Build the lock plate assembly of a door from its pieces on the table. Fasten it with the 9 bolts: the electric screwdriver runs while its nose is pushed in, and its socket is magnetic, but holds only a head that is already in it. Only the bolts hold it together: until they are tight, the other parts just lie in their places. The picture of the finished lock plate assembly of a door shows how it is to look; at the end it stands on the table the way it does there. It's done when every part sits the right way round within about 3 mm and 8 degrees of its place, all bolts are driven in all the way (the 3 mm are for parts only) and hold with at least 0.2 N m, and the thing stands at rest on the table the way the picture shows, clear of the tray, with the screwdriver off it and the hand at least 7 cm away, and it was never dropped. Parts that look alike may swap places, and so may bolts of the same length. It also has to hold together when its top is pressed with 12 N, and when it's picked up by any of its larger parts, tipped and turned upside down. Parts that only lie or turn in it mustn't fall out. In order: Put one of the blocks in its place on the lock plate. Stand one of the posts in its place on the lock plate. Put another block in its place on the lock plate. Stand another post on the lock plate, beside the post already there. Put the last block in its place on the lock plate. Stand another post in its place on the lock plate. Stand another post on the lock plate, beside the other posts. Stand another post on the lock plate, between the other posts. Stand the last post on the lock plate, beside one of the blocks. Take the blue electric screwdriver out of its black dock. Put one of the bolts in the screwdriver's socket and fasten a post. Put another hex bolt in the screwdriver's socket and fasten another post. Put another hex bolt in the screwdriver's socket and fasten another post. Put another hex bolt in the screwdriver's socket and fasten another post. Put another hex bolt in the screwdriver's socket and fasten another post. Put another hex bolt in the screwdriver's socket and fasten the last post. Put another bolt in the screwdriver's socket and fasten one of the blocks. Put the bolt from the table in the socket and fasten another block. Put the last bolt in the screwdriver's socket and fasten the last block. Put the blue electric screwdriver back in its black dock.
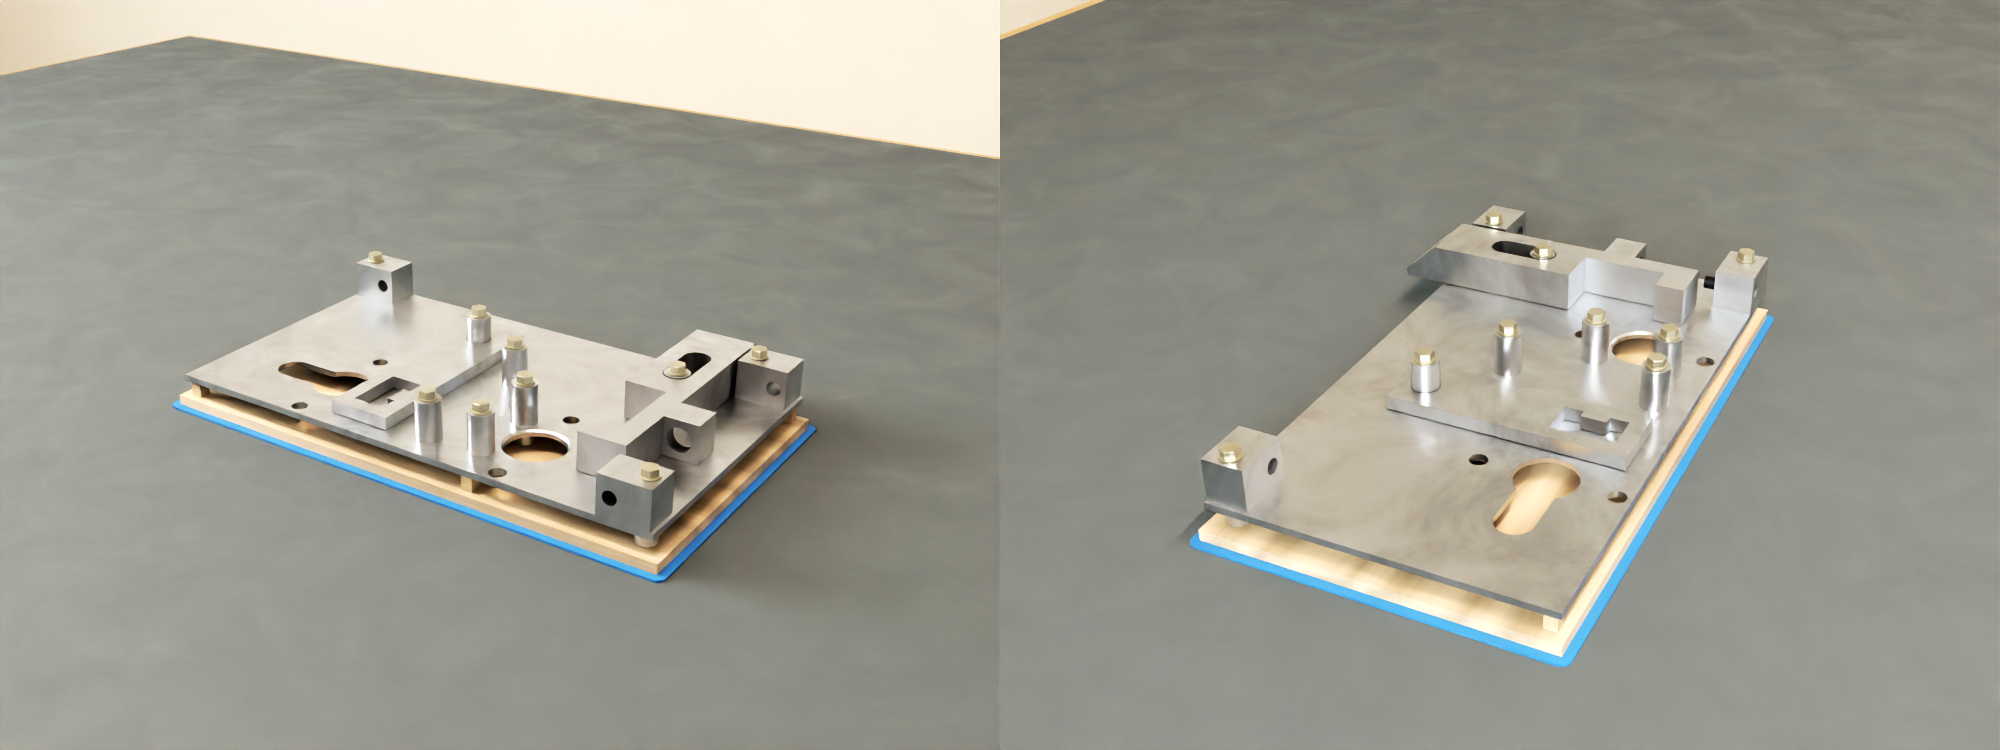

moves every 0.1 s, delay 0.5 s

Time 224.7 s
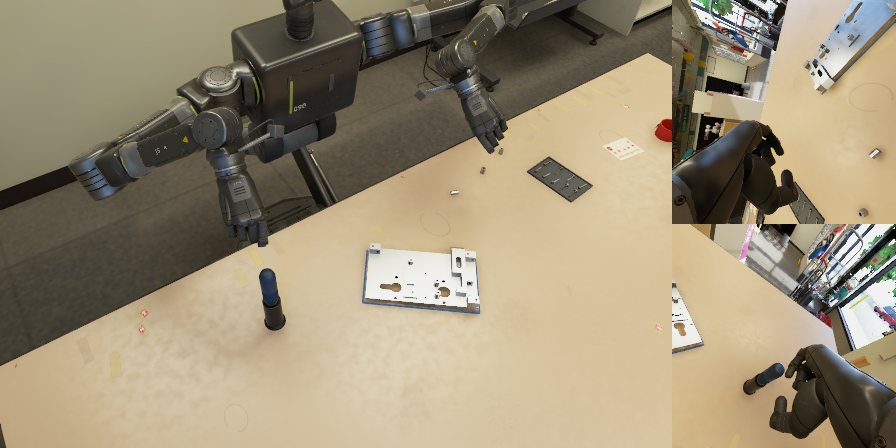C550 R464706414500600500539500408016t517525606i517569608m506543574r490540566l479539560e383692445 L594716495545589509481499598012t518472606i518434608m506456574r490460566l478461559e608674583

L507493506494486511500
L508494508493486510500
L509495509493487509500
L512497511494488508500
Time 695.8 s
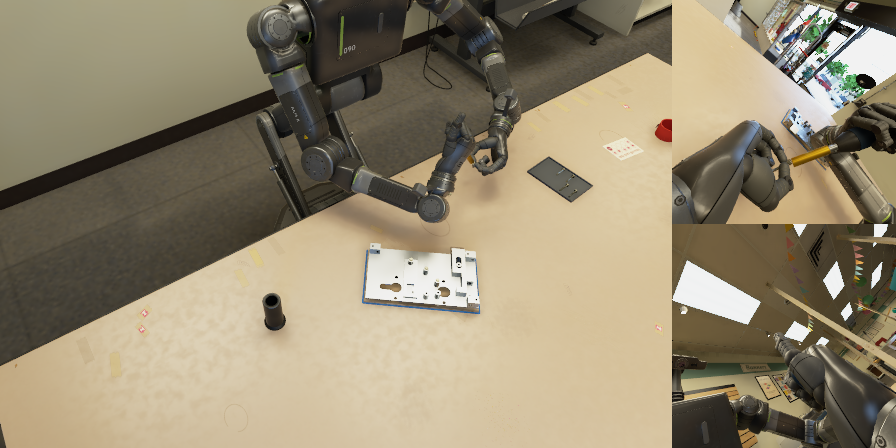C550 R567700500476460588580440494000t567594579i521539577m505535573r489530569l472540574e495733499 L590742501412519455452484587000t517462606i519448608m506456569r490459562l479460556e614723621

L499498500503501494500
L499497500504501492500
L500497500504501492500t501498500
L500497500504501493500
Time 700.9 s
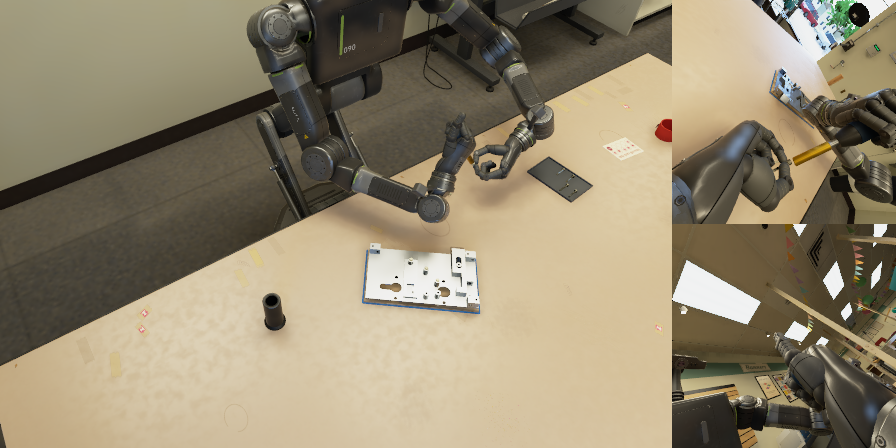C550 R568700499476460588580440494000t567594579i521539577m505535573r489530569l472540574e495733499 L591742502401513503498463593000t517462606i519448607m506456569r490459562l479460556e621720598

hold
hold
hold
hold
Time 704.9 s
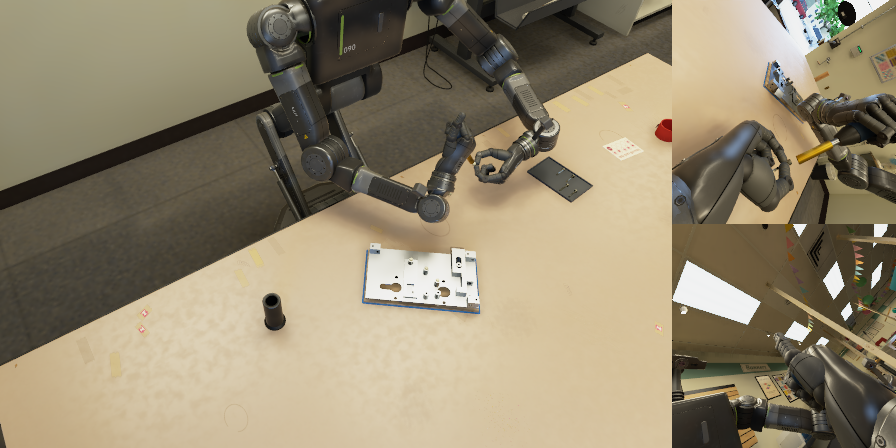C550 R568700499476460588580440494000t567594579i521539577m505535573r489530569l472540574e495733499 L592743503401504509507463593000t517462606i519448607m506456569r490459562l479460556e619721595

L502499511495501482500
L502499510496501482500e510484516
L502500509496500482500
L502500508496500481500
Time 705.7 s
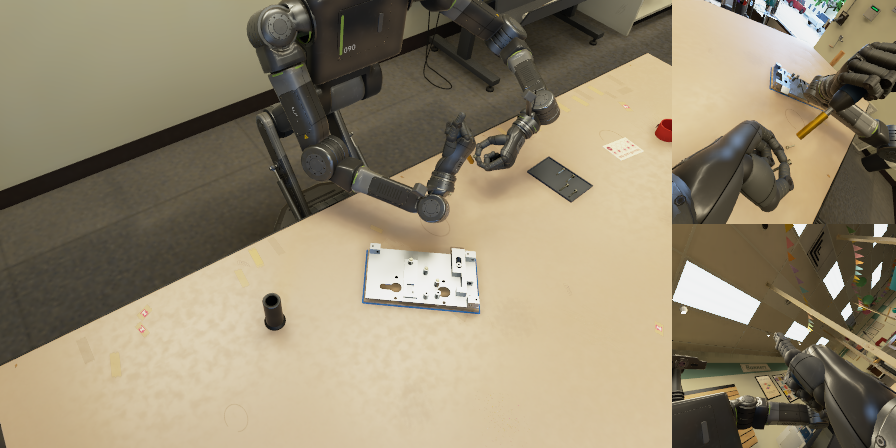C550 R568700499476460588580440494000t567594579i521539577m505535573r489530569l472540574e495733499 L595745512414550509495475597000t517462606i519448607m506456569r490459562l479460556e626711608

L501501507498498481500
L501502507499498482500
L500502506499498482500
Rm501501494 L499503505499498481500
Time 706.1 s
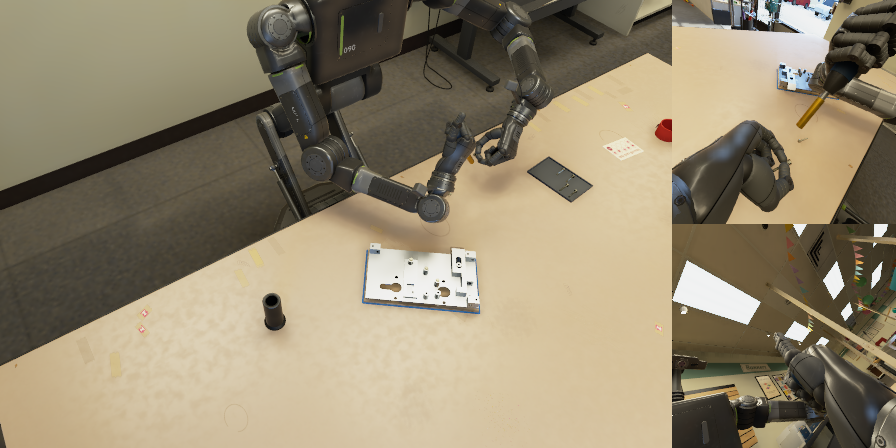C550 R567700499476460588580440494000t567594579i521539577m505535573r489530569l472540574e495733499 L596746514428569506489481597000t517462606i519448607m506456569r490459562l479460556e628707613

L499504506499497481500
L500505505500497481500
Ri500500495 L500507505500497481500
L499509504500497481500
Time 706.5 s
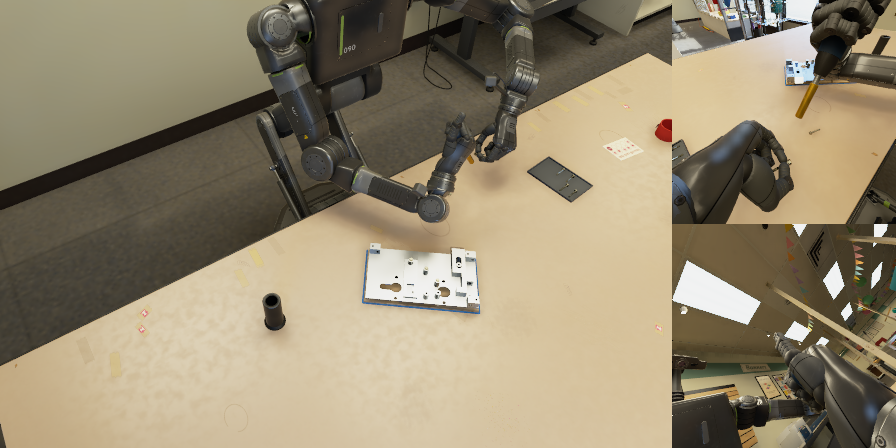C550 R567700499476460588580440494000t567594579i521539577m505535573r489530569l472540574e495733499 L598748517452588502481487597000t517462606i519448607m506456569r490459562l479460556e630701617

L499511503500496483500
L499515502501497486500
L499518501501498489500
L499518501
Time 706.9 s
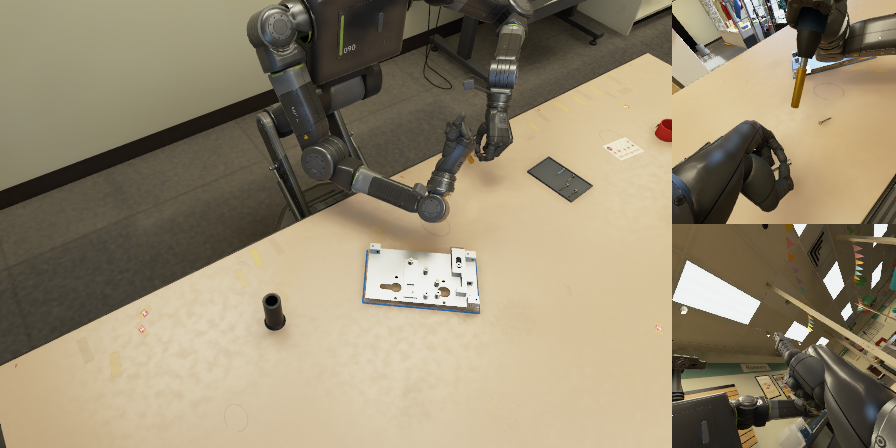C550 R567700500476460588580440494000t567594579i521539577m505535573r489530569l472540574e495733499 L599751519478597500475494597000t517462606i519448607m506456569r490459562l479460556e629703618

L499514501500499498500
L499507501
hold
hold
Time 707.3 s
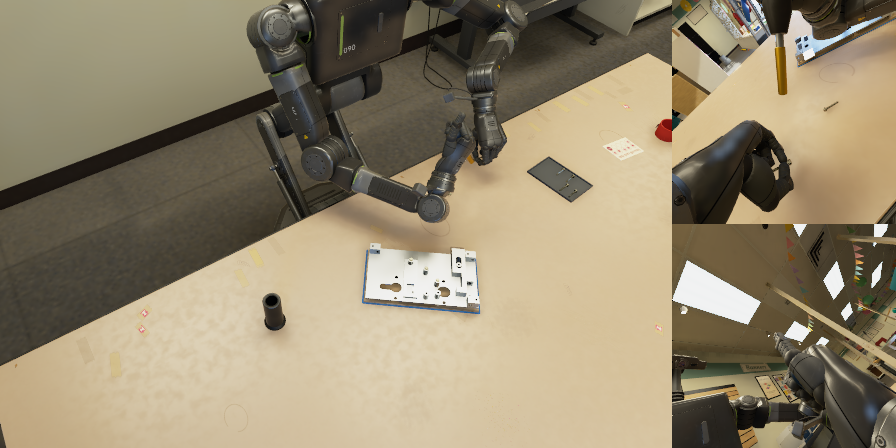C550 R567700500476460588580440494000t567594579i521539577m505535573r489530569l472540574e495733499 L600756520496600500470499595000t517462606i519448607m506456569r490459562l479460556e627708616

hold
hold
L499499500
L500501499
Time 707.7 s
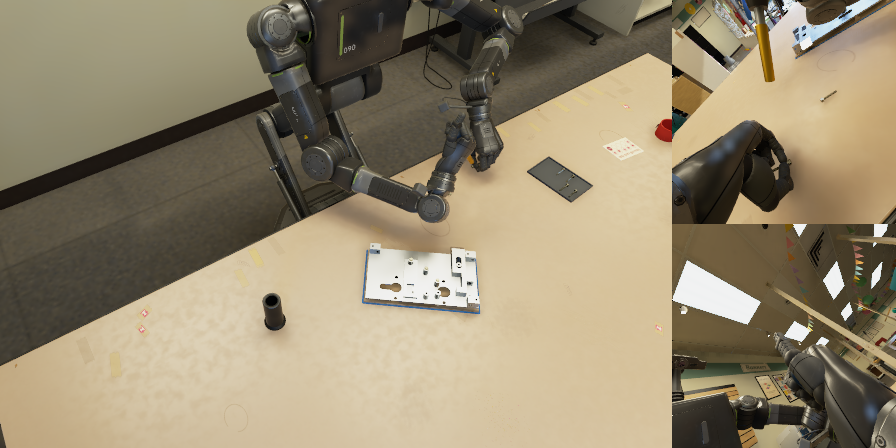C550 R567700500476460588580440494000t567594579i521539577m505535573r489530569l472540574e495733499 L600762521500600500469500595000t517462606i519448607m506456569r490459562l479460556e625711616

L501504498500501499500
L500505498
L500505500i500501500
Lt500499500
Lt500501500i500499500
L499499500t500502500i500498500
Lt500503500i500497500
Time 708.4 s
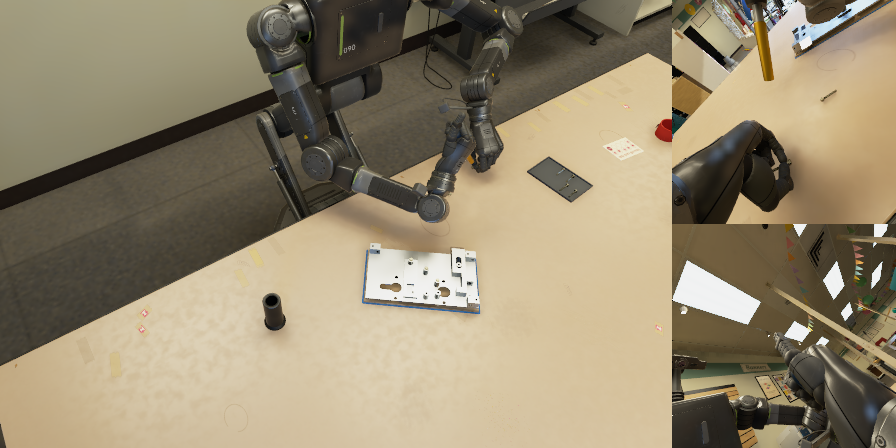C550 R567700500476460588580440494000t567594579i521539577m505535573r489530569l472540574e495733499 L600763520500600500470500595000t517462606i519448607m506456569r490459562l479460556e624712616

Lt500503500i499497500
Lt500506500i499493500m500500501r500500501l500500501
Lt500504500m500500502r500500502l500500502
Lm500500502l500501502
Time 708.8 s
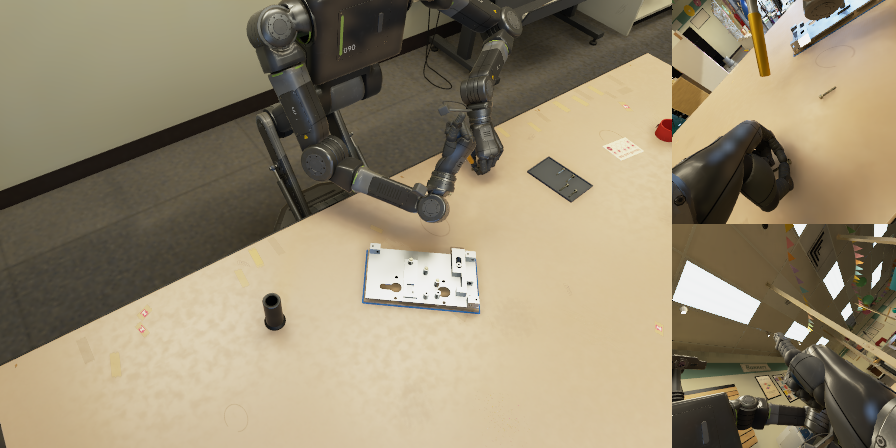C550 R567700500476460588580440494000t567594579i521539577m505535573r489530569l472540574e495733499 L601764520500600500470500595000t517462606i519447608m506456569r490459562l479460556e624712616

Lm500500502r500500502l501501502
L499498500m500500502l500500502
L499493500m500500502r500500502l500500502
L500489500m500500502r500501501
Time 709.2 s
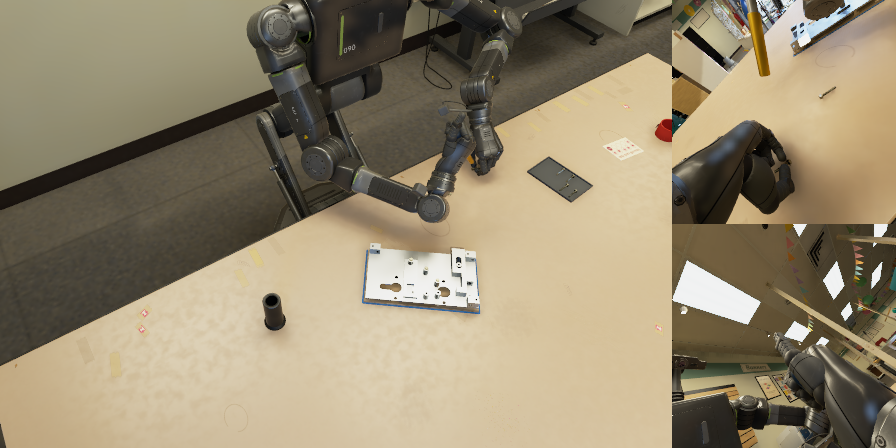C550 R567700500476460588580440494000t567594579i521539577m505535573r489530569l472540574e495733499 L601764520500600500470500595001t517465606i518443608m506456570r490459562l479460556e624712616

L503486501r500501501
L506486503e508487502
L509487504
L510489504
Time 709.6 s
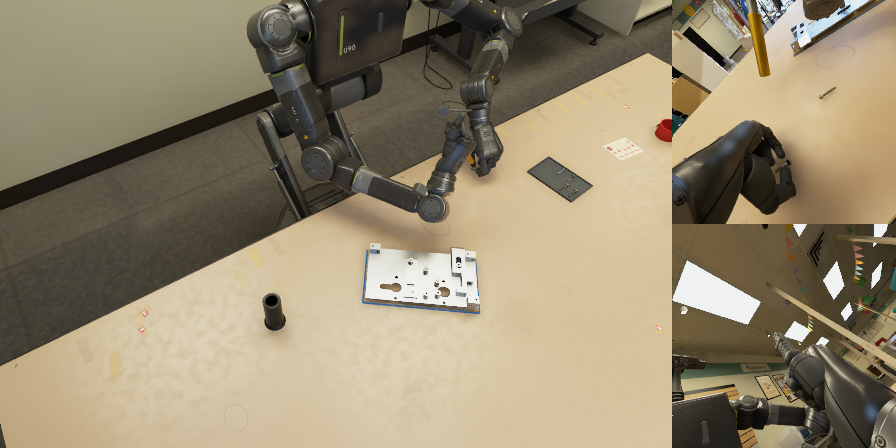C550 R567700500476460588580440494000t567594579i521539577m505535573r489530569l472540574e495733499 L601763520500600500470500595005t517468606i518439608m506457573r490459565l478461559e624712616

L510491504
L508494504
L504496502
hold
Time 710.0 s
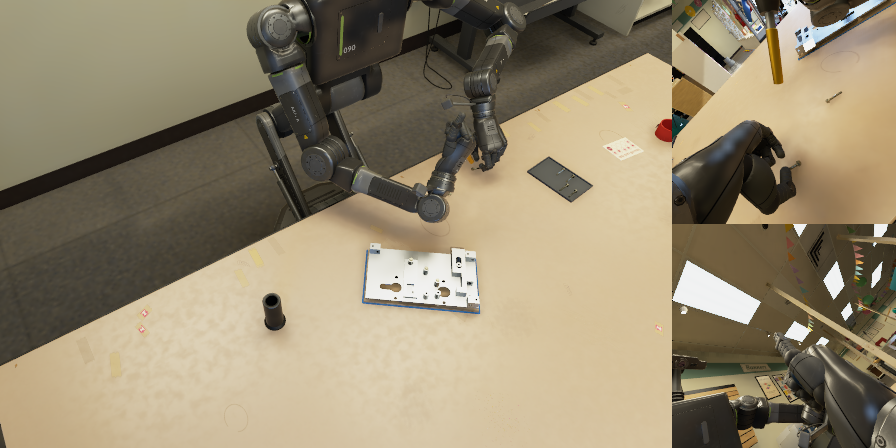C550 R567700500476460588580440494000t567594579i521539577m505535573r489530569l472540574e495733499 L603758521500600500470500595005t517468606i518439608m507457574r490460566l478461560e627707617

hold
hold
hold
hold
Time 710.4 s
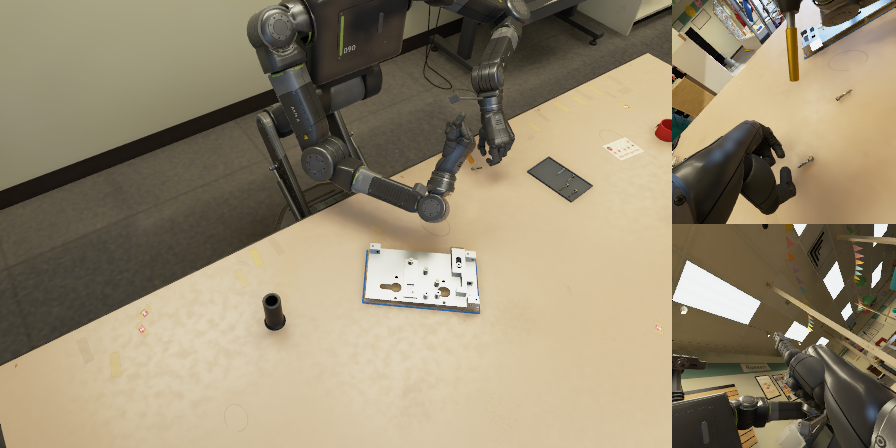C550 R567700500476460588580440494000t567594579i521539577m505535573r489530569l472540574e495733499 L607756522500600500470500595005t517468606i518439608m507457574r490460566l478461560e629704619

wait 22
L495499499500501500500
L489499497500502500500
L487503496500504500500
L488509496500504500500
L493513498501503500500
L496513499
L499509500
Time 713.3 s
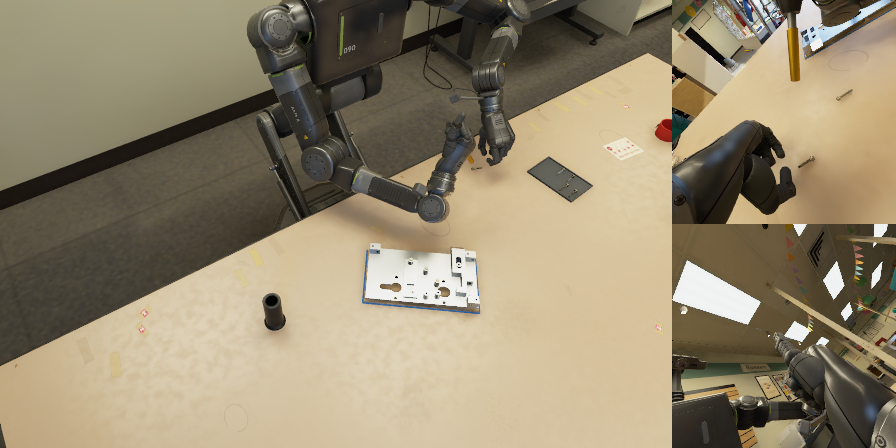C550 R567700500476460588580440494000t567594579i521539577m505535573r489530569l472540574e495733499 L606756522500600500471500596005t517468606i518439608m507457574r490460566l478461560e628705618

L499503500
hold
hold
hold
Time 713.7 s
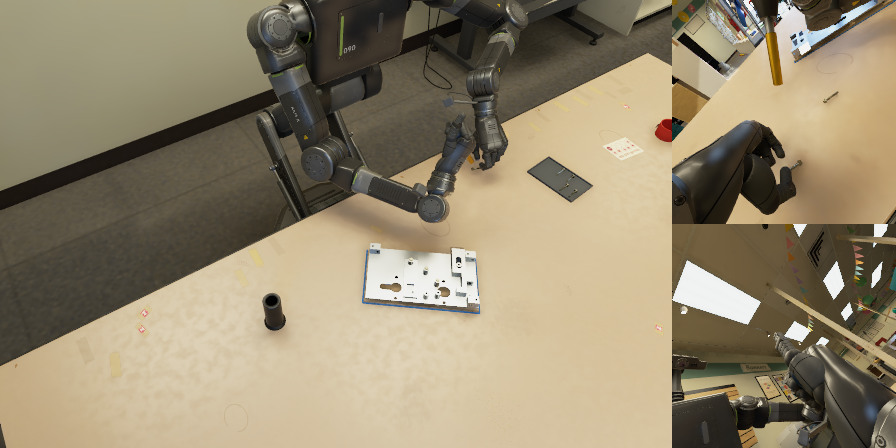C550 R567700499476460588580440494000t567594579i521539577m505535573r489530569l472540574e495733499 L602760520500600501475499597005t517468606i518439608m507457574r490460566l478461560e627708616

hold
hold
hold
hold
hold
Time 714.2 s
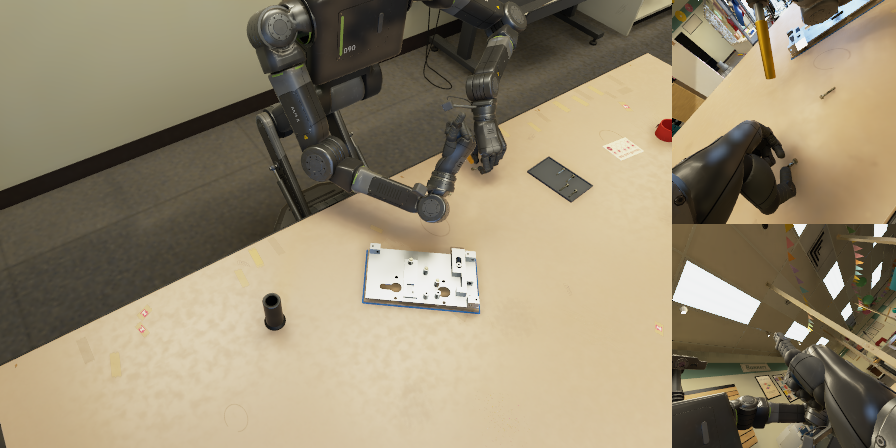C550 R567700500476460588580440494000t567594579i521539577m505535573r489530569l472540574e495733499 L602762520500600501475499597005t517468606i518439608m507457574r490460566l478461560e627708616

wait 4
L499501500
L499504501499499500500
L498506501
L499506501
L499505500
L499504500
L498502500
L498502501
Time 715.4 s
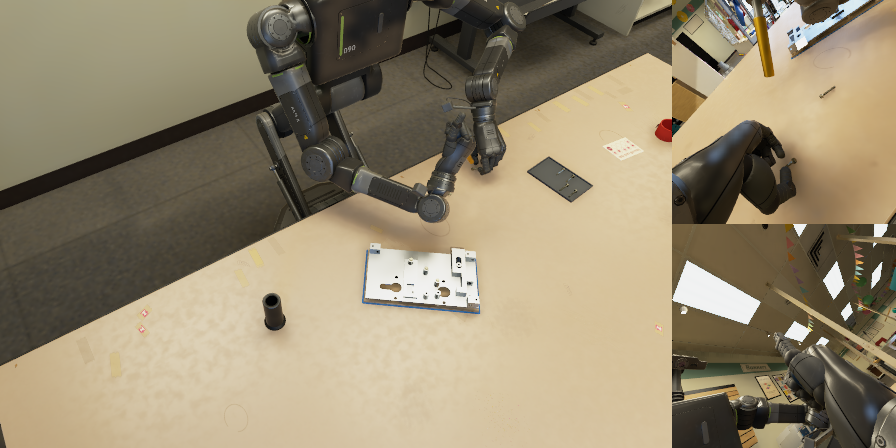C550 R567700500476460588580440494000t567594579i521539577m505535573r489530569l472540574e495733499 L602763521500600500475500597005t517468606i518439608m507457574r490460566l478461560e626709617

L498501501
Li500499501
Lt500495501i500504501
L498500501
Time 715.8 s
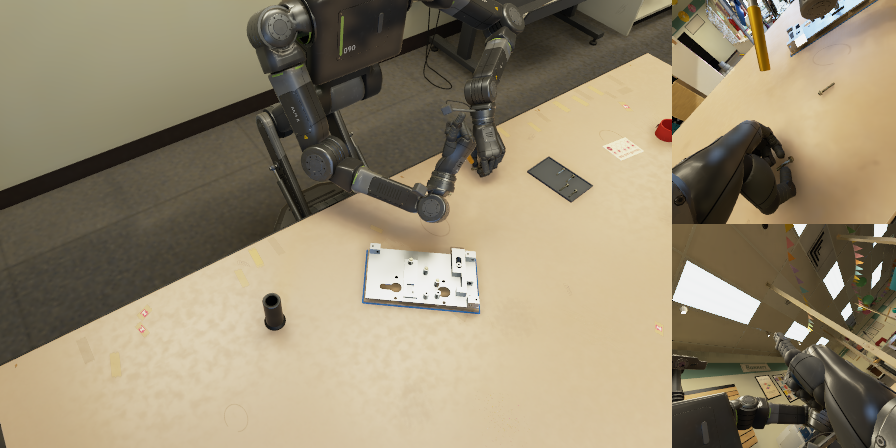C550 R567700500476460588580440494000t567594579i521539577m505535573r489530569l472540574e495733499 L602765520500600500475500597005t517468606i518439607m507457574r490460566l478461560e626710617

hold
Li500505500
hold
L499500501t500499500i500505500
Lt500498500i500505500
Lt500498500
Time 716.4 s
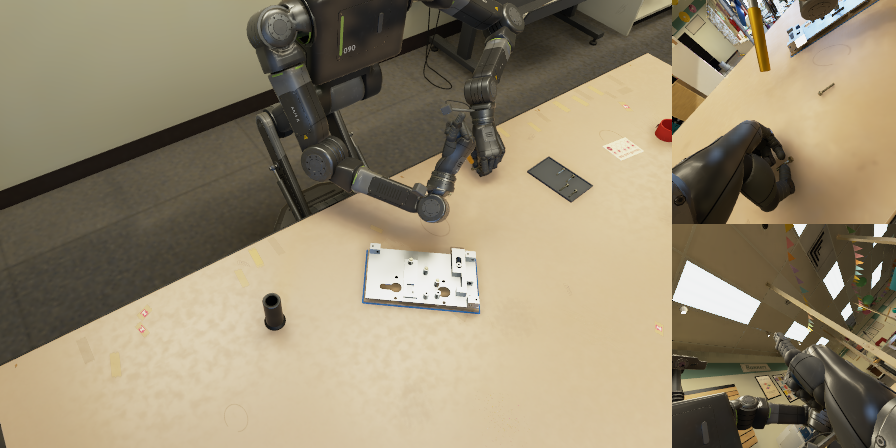C550 R567700500476460588580440494000t567594579i521539577m505535573r489530569l472540574e495733499 L602765520500600500475500597000t517463607i518442608m507457574r490460566l478461560e626710617

Lt500500499i500501500
Lt500498498i500501499m500500498r500500499l501499498
Lt501498498m500500497r500500497
Lt501497499i501502499m500500497l501500497
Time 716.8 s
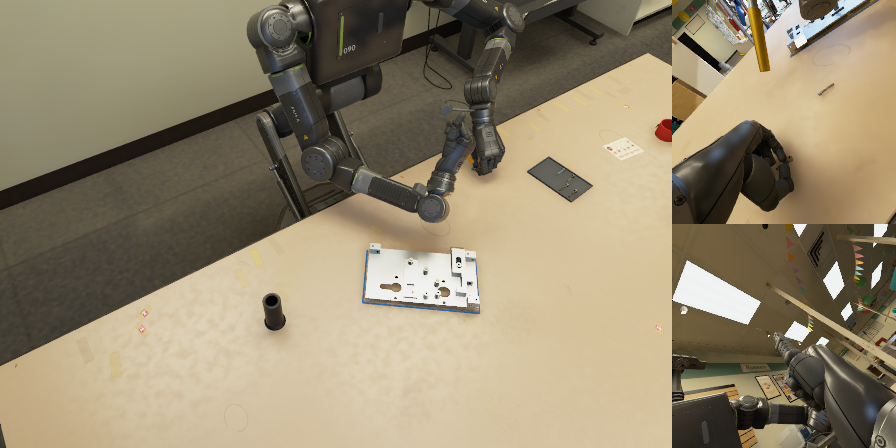C550 R567700500476460588580440494000t567594579i521539577m505535573r489530569l472540574e495733499 L602765520500600500475500597000t517462607i519447608m507457574r490460566l478461560e626710617

Lm500500497r500500497l500500498
Lm500500497l500500498e484519507
Lt500499500r500499498
L499499501
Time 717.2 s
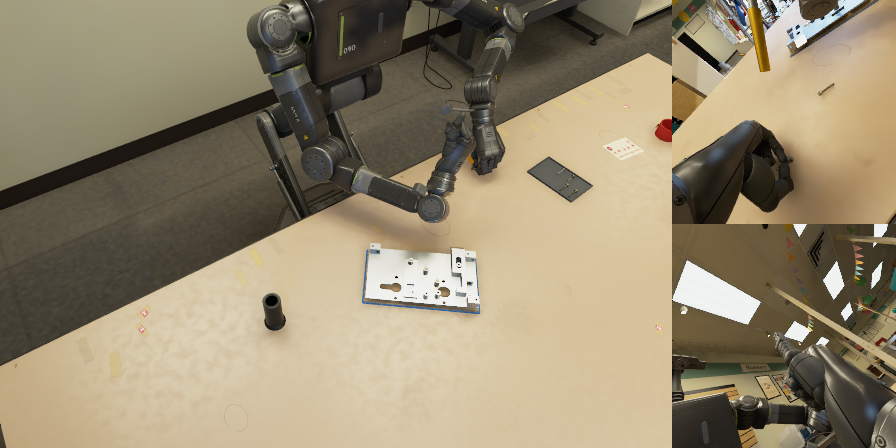C550 R567700500476460588580440494000t567594579i521539577m505535573r489530569l472540574e495733499 L602765521500600500475500597000t517462606i519447608m507456573r490460565l479461559e626710617

L499496500
L499493500
L500491500
L500490500
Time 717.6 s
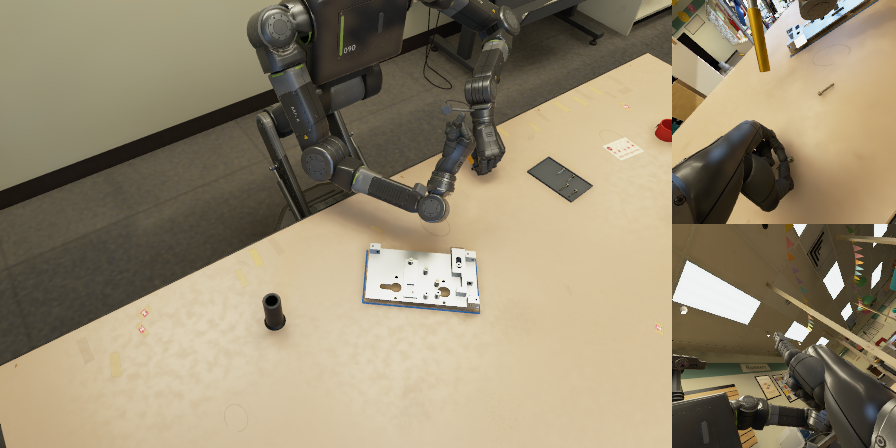C550 R568700499476460588580440494000t567594579i521539577m505535573r489530569l472540574e495733499 L602765520499600500475500597000t518461606i520447608m507456569r490460562l479460556e623713618

L499489500i500502499
L499489500m500500501
L499490500
hold
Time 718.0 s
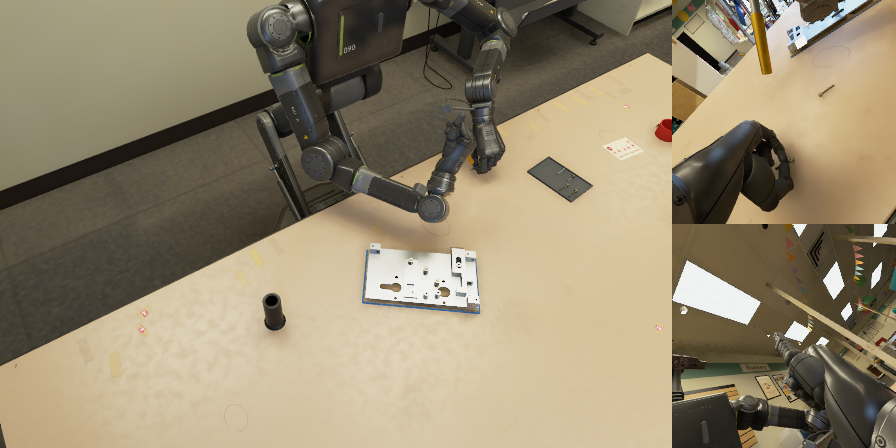C550 R567700499476460588580440494000t567594579i521539577m505535573r489530569l472540574e495733499 L602763521500600500475500597000t517461606i520448608m507456568r490459561l479460556e622714619

L499497500
hold
hold
hold
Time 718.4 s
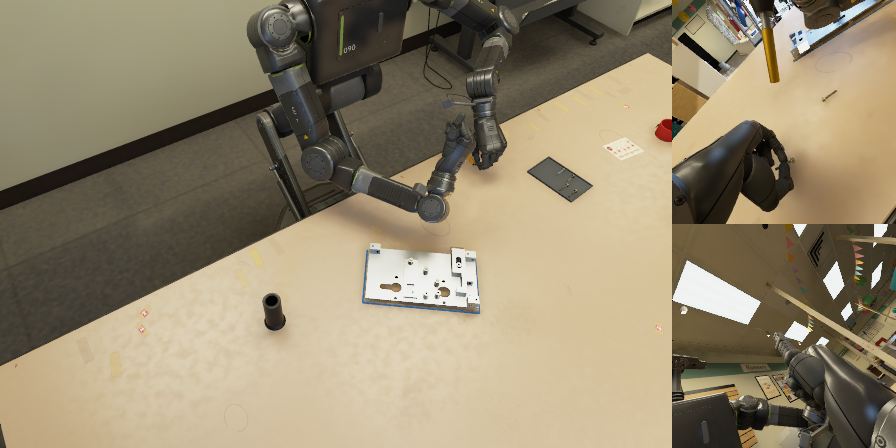C550 R567700500476460588580440494000t567594579i521539577m505535573r489530569l472540574e495733499 L602759521500600500475500597000t517461606i520448608m507456569r490459561l479460556e623713619

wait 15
L499496498500500502500
L498491494499500507500
L497487491499500512500
L496487490499500516500
L496487489498500519500
L497489489498500519500
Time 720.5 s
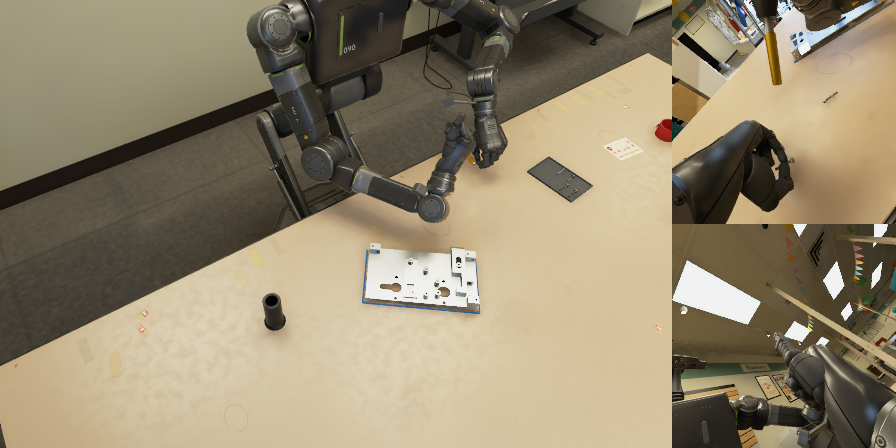C550 R567700500476460588580440494000t567594579i521539577m505535573r489530569l472540574e495733499 L602758520499600500475499597000t517461606i520448608m507456569r490459561l479460556e623712618

L497491489498499519500
L497493490498499519500
L497495491498499519500
L497496492498499519500
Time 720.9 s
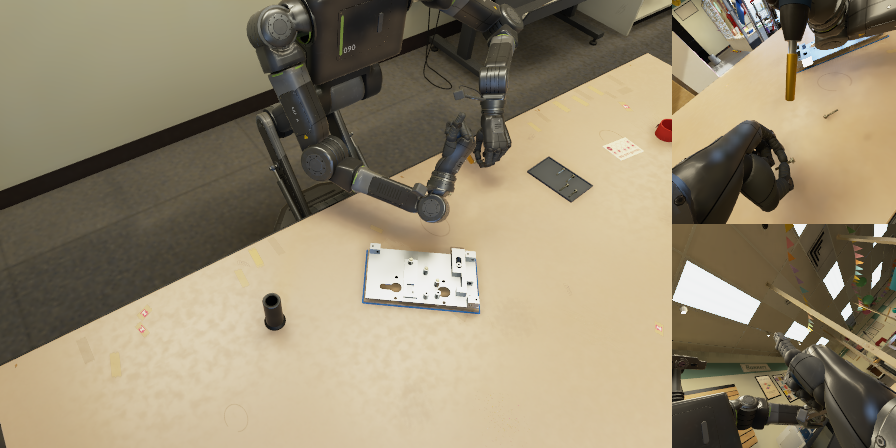C550 R567700499476460588580440494000t567594579i521539577m505535573r489530569l472540574e495733499 L600753516477597498475496597000t517461606i520448608m507456569r490459561l479460556e625710617

L497496493498499520500
L496496494498498520500
L497497494499498519500
L497498494499498518500
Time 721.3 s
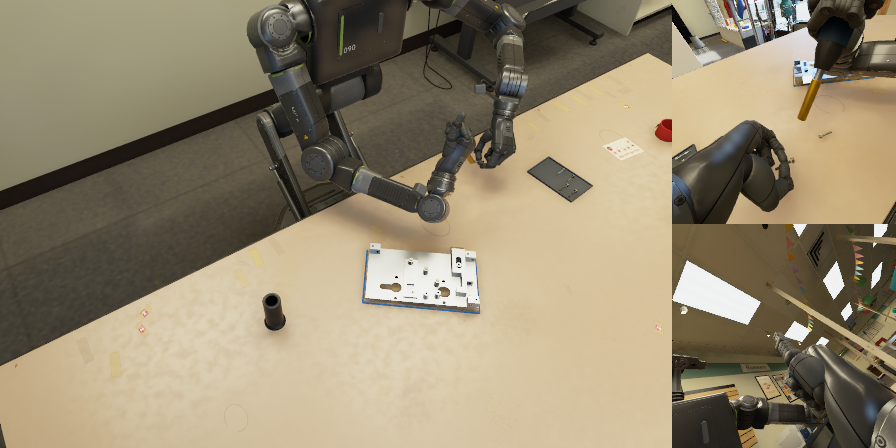C550 R567700499476460588580440494000t567594579i521539577m505535573r489530569l472540574e495733499 L598750512451587496476492597000t517461606i520448608m507456569r490459561l479460556e626710615

L497498494498498519500
L497499495498497519500
L497499496499497519500
L497498496499497518500
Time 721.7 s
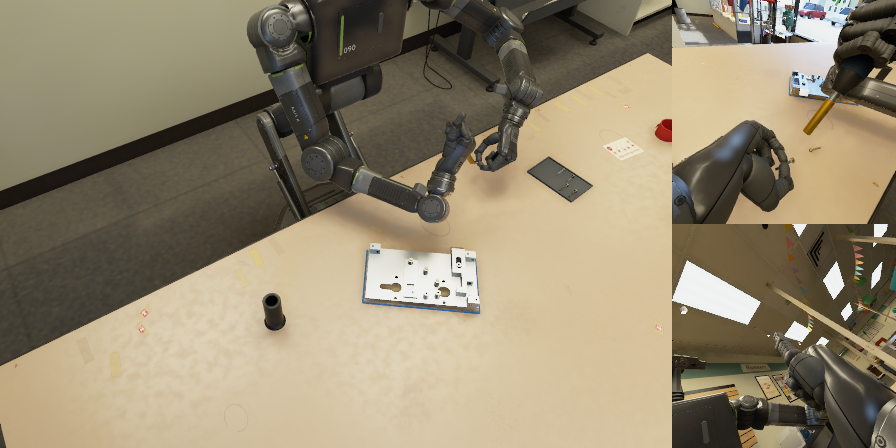C550 R568700500476460588580440494000t567594579i521539577m505535573r489530569l472540574e495733499 L597749509429570492477487596000t517461606i520448608m507456569r490459561l479460556e624713614

L498498496499497518500
L497499496499497519500
L497499497499497517500
L496498497499497514500
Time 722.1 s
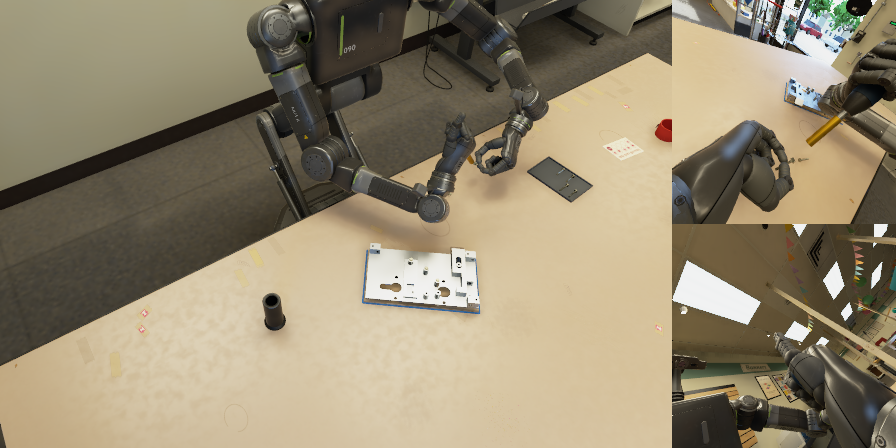C550 R567700499476460588580440494000t567594579i521539577m505535573r489530569l472540574e495733499 L595748506412547488478482596000t517461606i520448608m507456569r490459561l479460556e620719612

L495496497499498510500
L491493496
L491492496500499501500
L493495498
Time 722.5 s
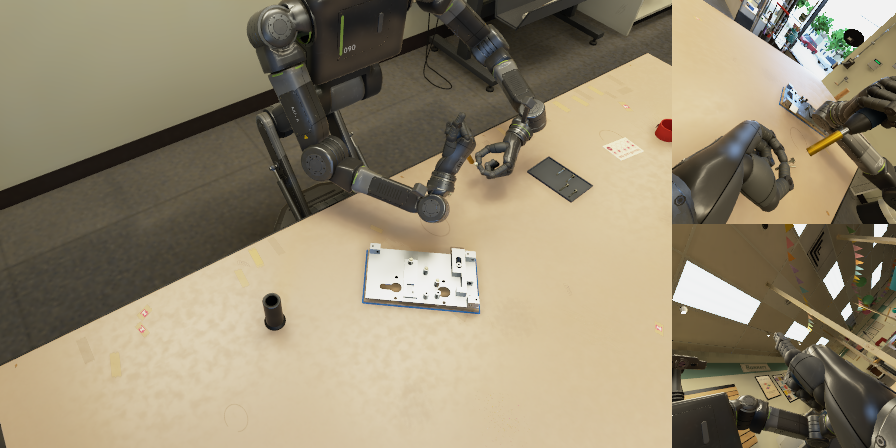C550 R567700499476460588580440494000t567594579i521539577m505535573r489530569l472540574e495733499 L594747504404522484479478595000t517461606i520448608m507456569r490459561l479460556e615725611

L497498500
hold
hold
hold
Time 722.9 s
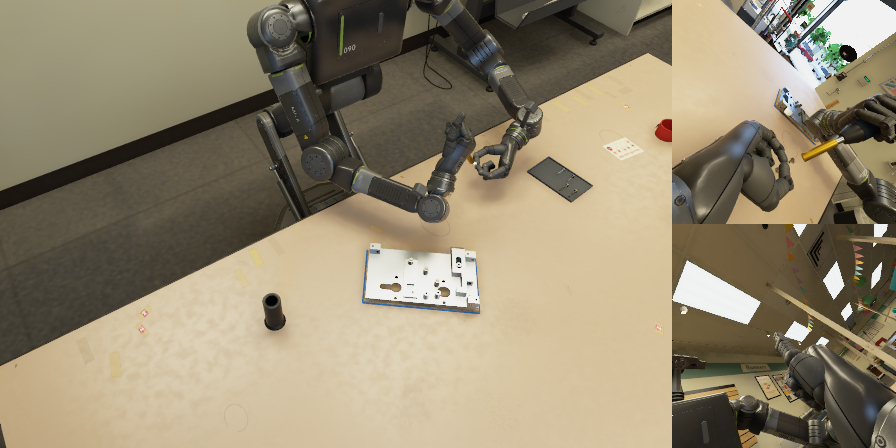C550 R567700499476460588580440494000t567594579i521539577m505535573r489530569l472540574e495733499 L592745503403513482479477595000t517461606i520448608m507456569r490459561l479460556e613727610

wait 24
L498497501
L498496501
L498496500
L498497500
L498497500
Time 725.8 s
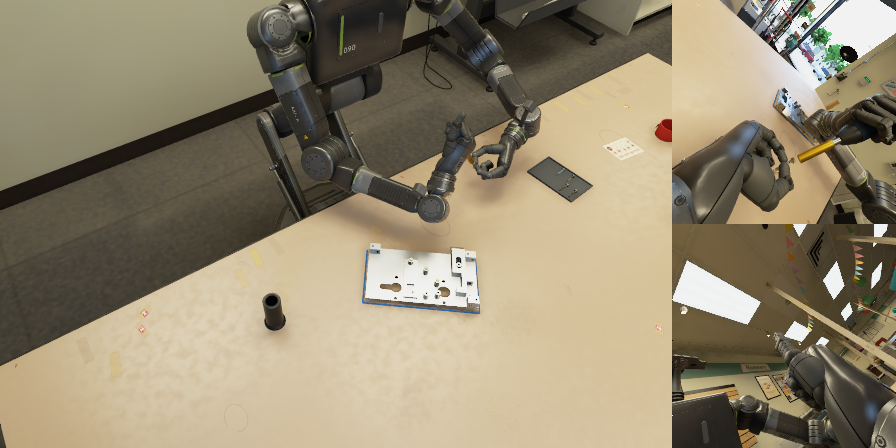C550 R567700499476460588580440494000t567594579i521539577m505535573r489530569l472540574e495733499 L592744502403513481478477595000t517461606i520448608m507456569r490459561l479460556e613727610

hold
L498498499
hold
hold
